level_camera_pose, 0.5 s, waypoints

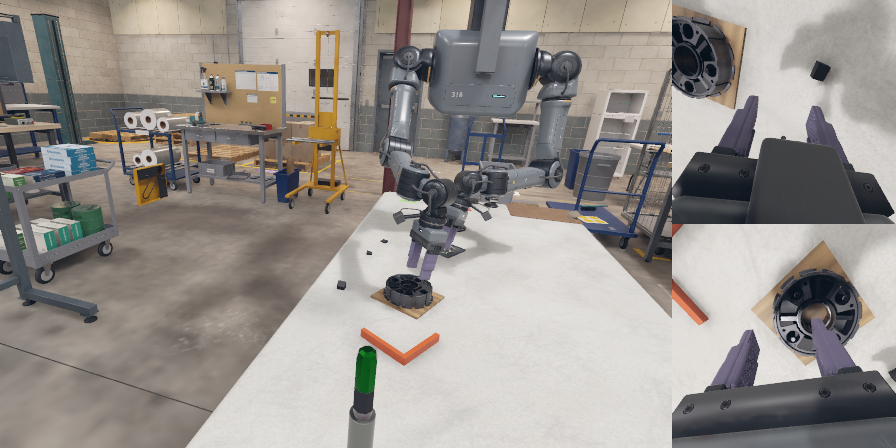R 234 434 869, -15 99 -4, -28 0 96, 60. L 353 444 1064, -29 94 -17, 57 31 76, 56. Base. Camera 549, 1 34 94, 100 -4 0
R558608467485599496472500596060 L588611516471594483557531576056 B500500500

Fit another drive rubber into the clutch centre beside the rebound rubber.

L586615524485598487572520567056
